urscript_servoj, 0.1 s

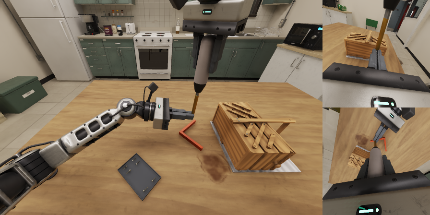R joints 130 25 -98 88 -61 102 -72, 423 -101 387, 9 -9 -99, 71 71 0, 35. L joints 46 27 -54 101 -69 41 -55, 422 -89 218, 0 -99 -12, -100 0 0, 2. Torso joints 361. Base. Camera 126 2 486, 78 2 -62, 2 -100 0
servoj([2.2639, 0.4312, -1.7080, 1.5349, -1.0686, 1.7889, -1.2604]) # right
rq_move(173) # right
servoj([0.7961, 0.4671, -0.9433, 1.7708, -1.2086, 0.7098, -0.9602]) # left
rq_move(251) # left
set_torso([0.361])
set_base([0.000, 0.000, 0.0000])

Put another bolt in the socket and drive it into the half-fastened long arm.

servoj([2.2634, 0.4316, -1.7089, 1.5374, -1.0692, 1.7880, -1.2589]) # right
rq_move(195) # right
servoj([0.7962, 0.4676, -0.9424, 1.7722, -1.2067, 0.7086, -0.9605]) # left
rq_move(255) # left
set_base([0.000, 0.000, 0.0001])
